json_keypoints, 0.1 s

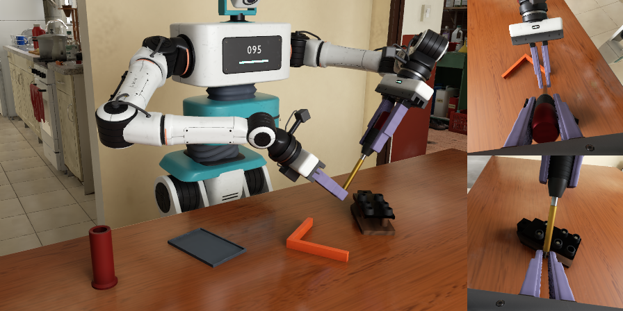R 490 -10 82, 20 74 -64, 96 -26 0, 12. L 512 66 192, -14 -51 -85, -96 26 1, 32. Base. Camera 1189 -802 480, -78 55 -29, 58 82 0
{"right": {"points": [465.9, -99.4, 159.0, 475.1, -6.3, 82.3, 505.6, -14.7, 82.3]}, "left": {"points": [529.0, 127.9, 293.6, 486.7, 73.1, 192.2, 536.6, 59.5, 192.0]}, "base": [0.0, 0.0, 0.000]}

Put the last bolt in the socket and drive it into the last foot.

{"right": {"points": [465.7, -99.6, 159.1, 472.0, -5.6, 82.3, 508.3, -15.6, 82.4]}, "left": {"points": [528.9, 128.2, 294.5, 491.4, 72.0, 193.1, 531.9, 61.0, 192.9]}}
